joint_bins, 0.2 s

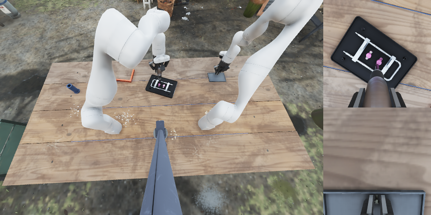R joints -27 44 -4 98 4 38 19, 504 -526 29, 0 0 -100, -3 -100 0, 8. L joints 73 39 51 87 149 -70 -30, 421 -11 189, -1 0 -100, -23 97 0, 34. Camera -104 -3 800, 36 -2 -93, -5 -100 0

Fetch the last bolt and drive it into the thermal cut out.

128 128 128 128 128 128 128 29 128 128 128 128 128 128 128 1
